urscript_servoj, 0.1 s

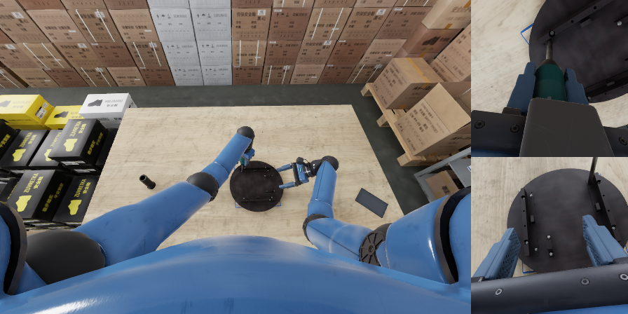R joints 28 11 70 46 -105 65, 444 -234 172, 0 78 -62, 100 0 0, 80. L joints -29 36 44 0 -80 -12, 554 -52 159, 0 0 -100, -66 -75 0, 36. Torso joints 844. Base. Camera 95 -2 993, 50 -1 -87, -2 -100 0
servoj([0.4854, 0.1877, 1.2218, 0.7989, -1.8318, 1.1302]) # right
rq_move(38) # right
servoj([-0.5137, 0.6240, 0.7654, -0.0040, -1.4005, -0.2017]) # left
rq_move(158) # left
set_torso([0.844])
set_base([0.000, 0.000, 0.0000])

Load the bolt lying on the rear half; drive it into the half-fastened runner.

servoj([0.4851, 0.1901, 1.2179, 0.7990, -1.8309, 1.1301]) # right
servoj([-0.5122, 0.6190, 0.7614, -0.0016, -1.3874, -0.2128]) # left
rq_move(183) # left
set_base([0.000, 0.000, 0.0001])
